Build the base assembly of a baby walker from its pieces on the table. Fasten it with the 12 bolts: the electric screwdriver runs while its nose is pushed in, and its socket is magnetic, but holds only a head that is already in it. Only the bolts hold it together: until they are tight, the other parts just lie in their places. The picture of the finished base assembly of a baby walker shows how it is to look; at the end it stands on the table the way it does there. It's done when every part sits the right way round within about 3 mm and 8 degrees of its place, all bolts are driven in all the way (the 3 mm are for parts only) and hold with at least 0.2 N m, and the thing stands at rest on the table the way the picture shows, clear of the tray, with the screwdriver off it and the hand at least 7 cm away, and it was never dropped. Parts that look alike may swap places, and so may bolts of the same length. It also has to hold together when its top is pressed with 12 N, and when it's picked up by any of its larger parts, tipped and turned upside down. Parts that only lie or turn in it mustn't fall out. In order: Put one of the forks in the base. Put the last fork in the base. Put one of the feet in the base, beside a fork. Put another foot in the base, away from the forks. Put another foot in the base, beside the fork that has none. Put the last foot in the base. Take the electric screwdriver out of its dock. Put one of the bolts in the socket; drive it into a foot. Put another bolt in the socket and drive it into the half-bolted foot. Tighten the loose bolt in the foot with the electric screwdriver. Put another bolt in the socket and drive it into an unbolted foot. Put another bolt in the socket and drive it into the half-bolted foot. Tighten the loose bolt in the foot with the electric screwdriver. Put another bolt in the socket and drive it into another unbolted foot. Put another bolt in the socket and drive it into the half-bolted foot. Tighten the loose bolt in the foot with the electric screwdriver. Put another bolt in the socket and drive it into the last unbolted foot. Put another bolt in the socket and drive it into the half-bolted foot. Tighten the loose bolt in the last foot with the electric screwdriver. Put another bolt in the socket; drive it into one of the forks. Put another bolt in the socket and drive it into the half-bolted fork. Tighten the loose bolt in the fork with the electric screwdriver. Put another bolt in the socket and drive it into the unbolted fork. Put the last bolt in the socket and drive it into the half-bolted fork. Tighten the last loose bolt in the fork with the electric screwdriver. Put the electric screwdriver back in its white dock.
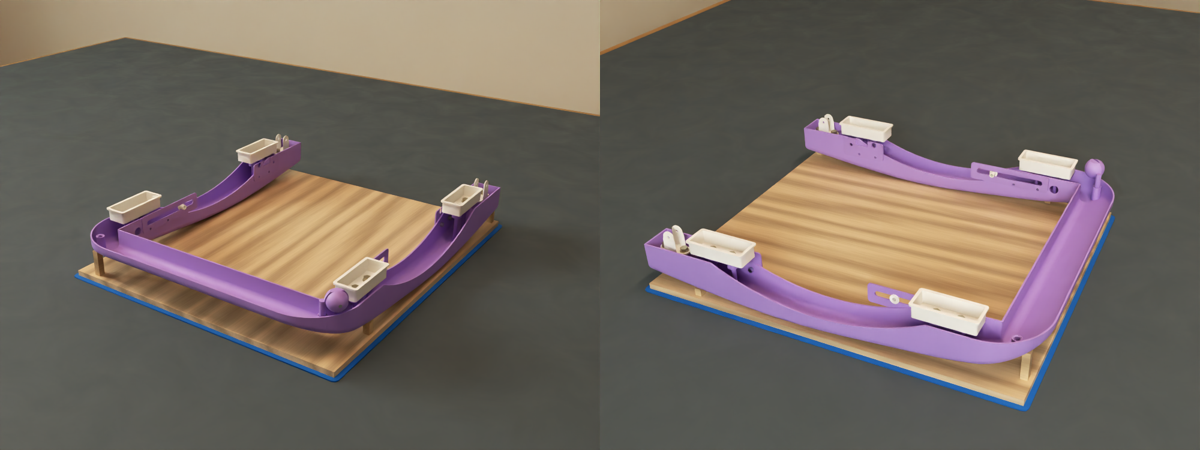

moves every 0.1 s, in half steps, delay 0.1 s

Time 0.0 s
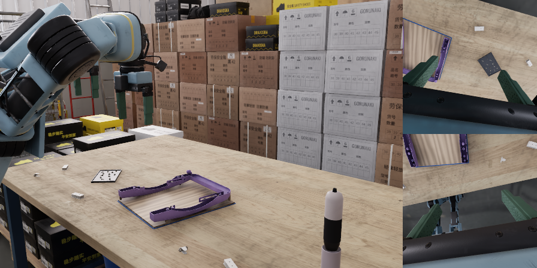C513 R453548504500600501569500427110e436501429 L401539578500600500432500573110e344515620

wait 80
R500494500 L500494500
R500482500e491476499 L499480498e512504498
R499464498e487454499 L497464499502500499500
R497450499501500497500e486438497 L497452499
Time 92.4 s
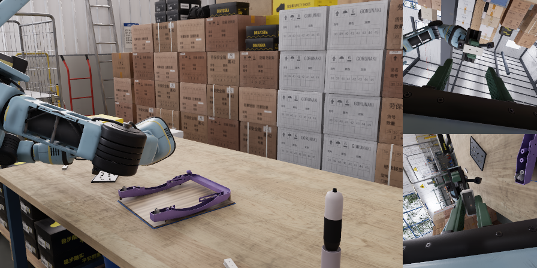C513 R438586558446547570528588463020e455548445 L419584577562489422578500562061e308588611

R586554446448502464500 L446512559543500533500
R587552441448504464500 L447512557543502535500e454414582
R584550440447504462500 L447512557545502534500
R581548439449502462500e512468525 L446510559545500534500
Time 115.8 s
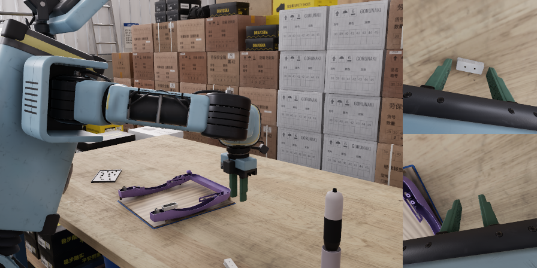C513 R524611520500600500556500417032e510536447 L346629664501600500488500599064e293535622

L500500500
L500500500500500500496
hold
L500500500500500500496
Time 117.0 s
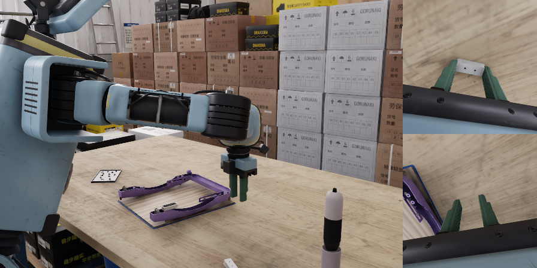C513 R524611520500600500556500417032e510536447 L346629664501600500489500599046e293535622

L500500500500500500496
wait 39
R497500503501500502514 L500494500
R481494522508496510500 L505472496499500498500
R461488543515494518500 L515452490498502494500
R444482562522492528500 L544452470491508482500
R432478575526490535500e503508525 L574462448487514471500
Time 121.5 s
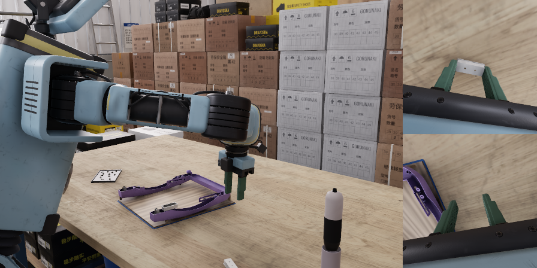C513 R518609526490599507558512419046e510538449 L348622662504600499490502599046e291532620

R428476579529488536500 L589466442485516465500
R427474577531488535500 L591468442484516463500
R427476577531488537500 L594470438483516461500
R429472578531490537500 L596468438483516461500
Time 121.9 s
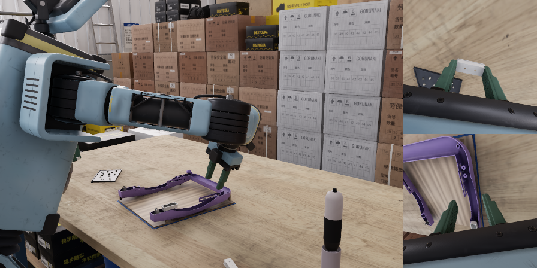C513 R502604543463589526557544431046e510542455 L367615650529595486504513599046e292532621

R429470578531490535500e497530536 L594466438483516461500
R430468580533492535500 L592466437485516461500
R430468580534492534500 L590466438485514461500e520510512
R429468577534492534500 L590466438486512463500
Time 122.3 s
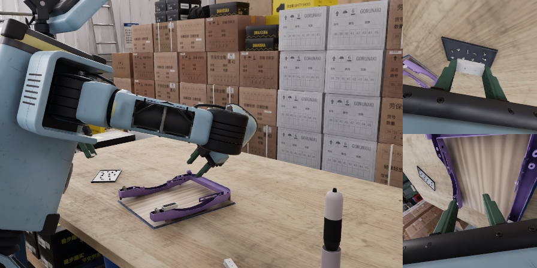C513 R486597560439568541546572448046e509550463 L388608637552581471520521596046e295534623

R429468577534494534500 L590462440489512461500
R430472574534496534500 L587464437489512459500
R430466574536496531500e473558551 L589462440491510459500
R429464572536496531500 L589462440491508459500e535534514
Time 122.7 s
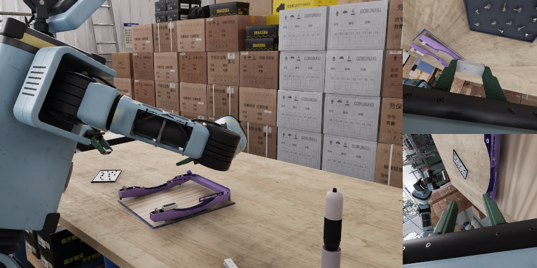C513 R471590576423538551526592471046e503562474 L407599623569560460535520591046e301540626

R433464571534496532500 L589462440491508459500
R440468566530496529500 L587458441492506458500
R454476552524496523500 L586458439492506458500
R470486533517498517500e460536537 L586460439492506458500e548594486
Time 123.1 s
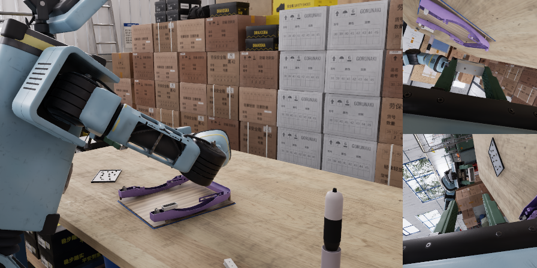C513 R458584590416511554507599492046e496572484 L425592612581537454544514589046e308547628

R487494516 L581462443492506458500e552614469
L573468451492504462500e553614458
L556474461493504471500e548592458
R500502500500500500500 L539484472496502478500
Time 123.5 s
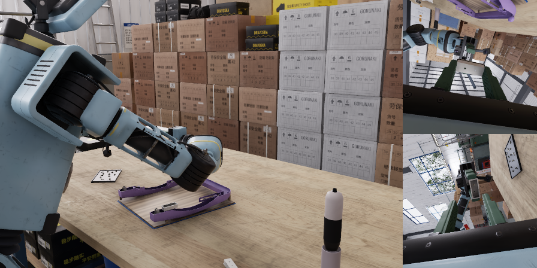C513 R454582594415500553500600500046e491576488 L444583599585506448552503586046e322574620

L518490487e520534479
L505498496
hold
L500500500
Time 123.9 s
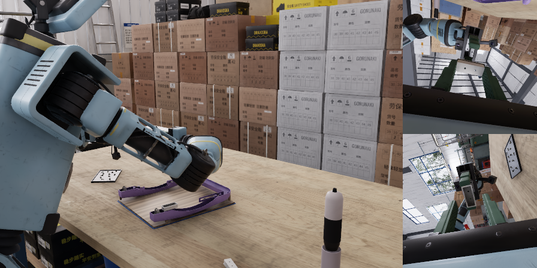C513 R454582594415500553500600500046e490576489 L448581597585500448552500585046e324578618

hold
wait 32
R498500501500500500496
R489498504
R479498508500500500496
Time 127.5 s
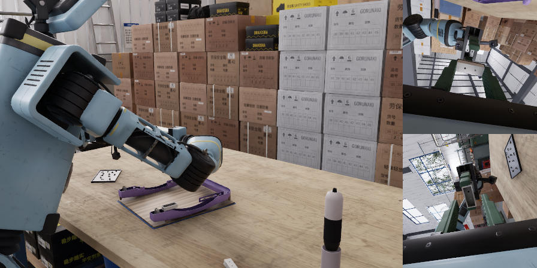C513 R453582594415500553500600500042e490576489 L448581597585500448552500585046e324578618

R476500511
R479500512500500500496
R481500512
R485500510
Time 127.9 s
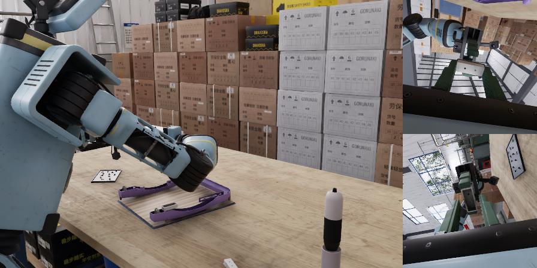C513 R448582597415500553500600500034e489577491 L448581597585500448552500585046e324578618

R491500505
R497500503
hold
R500500500502500499496
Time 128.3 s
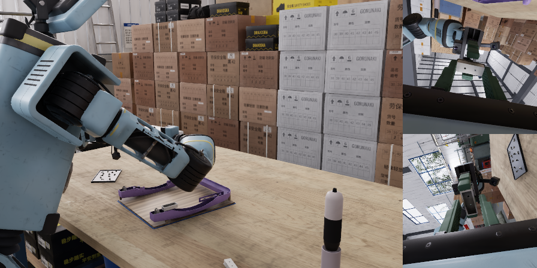C513 R447582598415500553500600500034e488577492 L448581597585500448552500585046e324578618

hold
R500500500500500500496
R500500500500500500496
R500500500500500500496
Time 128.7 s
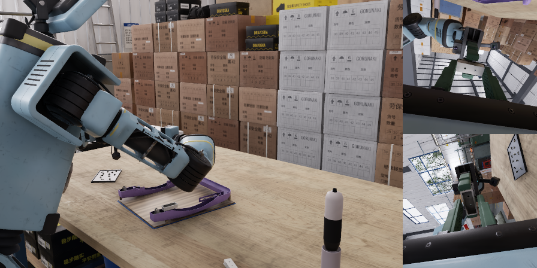C513 R447582598415500553500600501026e488577492 L448581597585500448552500585046e324578618

R500500500500500500496
R500500500500500500496
R500500500500500500496
hold
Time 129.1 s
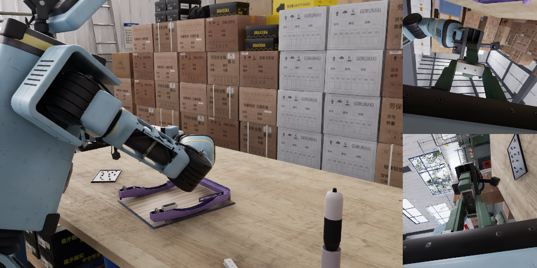C513 R447582598415500553500600501020e488577492 L448581597585500448552500585046e324578618

hold
R500500500500500500496
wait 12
L500500500499500498515
hold
hold
hold
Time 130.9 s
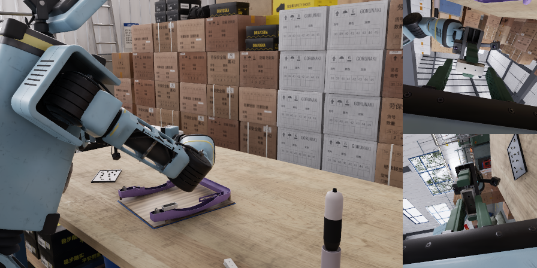C513 R447582598415500553500600501020e488577492 L448581597585499448552500585061e324578617

R502500499 L498500501501500502500
R519502488497500499500 L483502511501500504500
R540506476494500496500 L467504521505502509500
R559518464483502483500 L470508518515502522500
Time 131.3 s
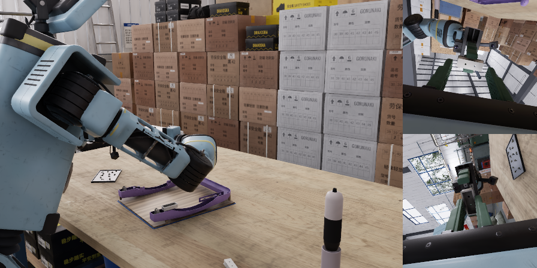C513 R451582595415502553501600498020e490576489 L444582599585503447553500585061e321576619

R570530460467504470500 L485510512525500538500
R576536458460506462500 L495512508528500545500
R575538454460506462500e551424470 L497514508529500547500
R576540452460506462500 L496514506529500547500
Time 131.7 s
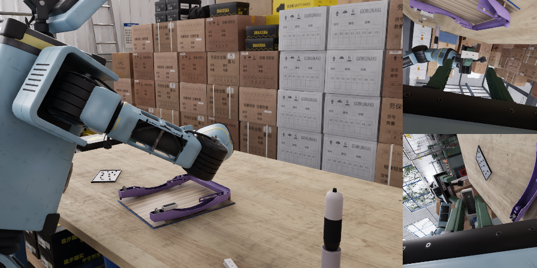C513 R467590586423537551526593472020e501563482 L442584601578538451553500585061e322557630

R579540448459506460500 L498510505531500546500
R581540448458508458500 L498512505529500547500
R584536446458510458500 L498510507527500543500e558460518
R582536447460510457500 L498508507524498534500
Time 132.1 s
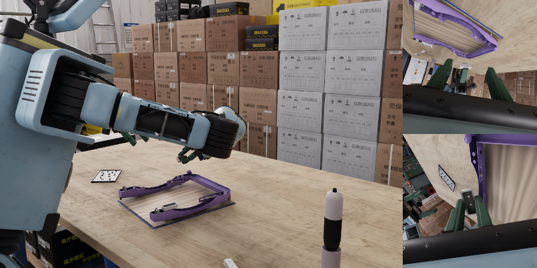C513 R485598575442572539548568445020e507550478 L441587602559571462553500585061e332546635

R582536447462512457500e515446499 L498504505516498526500
R581534448462512457500 L498502501508500516500
R581530448464514456500
R579528448466514457500 L500500500
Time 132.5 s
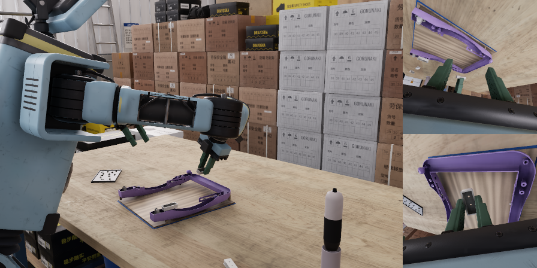C513 R503605564473594520558533426020e509540478 L441587603550581469553500585061e338543636

R575524450468512461500
R562518459473510468500e501478515
R544514470480506476500
R523508483491504486500
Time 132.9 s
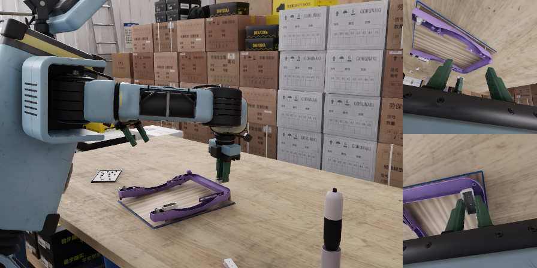C513 R516610555498600502557503418020e510536480 L441588603550581469553501585061e338544636

hold
hold
R500500500
hold
hold
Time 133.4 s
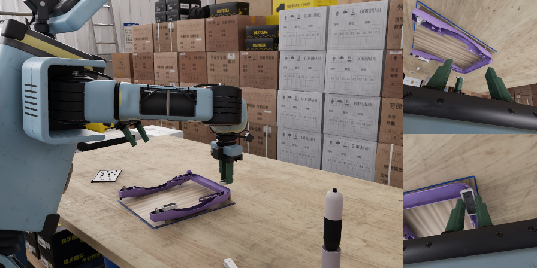C513 R517610554500600501556501417020e510535480 L441587603550581469553500585061e338544636

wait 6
R492504497
R476514483
R467522474
R468526474
